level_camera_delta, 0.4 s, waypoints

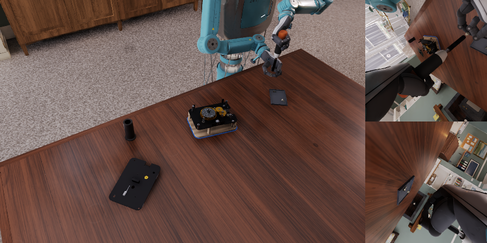R 438 847 1135, -29 24 -93, 95 -1 -30, 0, tips 18 38 106, 19 52 108, 7 45 63. L 462 656 1088, 38 27 -88, 91 -24 32, 0, tips 36 -65 102, 19 -34 73, 5 -34 72. Base. Camera 1698, 0 72 70, 100 0 0

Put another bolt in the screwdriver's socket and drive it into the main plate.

R500500500500500500500t501503498i501496497 L500510501500499501500t497492495i502488480m501491479
